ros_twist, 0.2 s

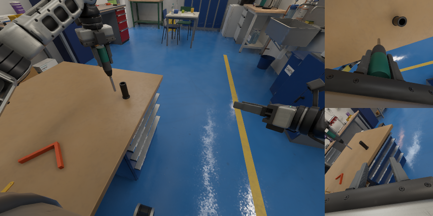R 459 -164 230, 57 74 -34, 63 -67 -40, 50. L 539 364 283, -1 0 -100, 82 -57 0, 34. Base. Head 14 45. Camera 120 19 503, 69 17 -71, 24 -97 0

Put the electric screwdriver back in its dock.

right_twist: {linear: {x: 0.012, y: 0.035, z: 0.000}, angular: {x: 0.01, y: -0.04, z: 0.09}}
right_gripper: {position: 0.050}
left_twist: {linear: {x: -0.028, y: 0.041, z: -0.003}, angular: {x: 0.01, y: 0.00, z: 0.10}}
left_gripper: {position: 0.000}
cmd_vel: {linear: {x: 0.187, y: -0.011}, angular: {z: -0.44}}
head: {pan: 0.00, tilt: 0.00}
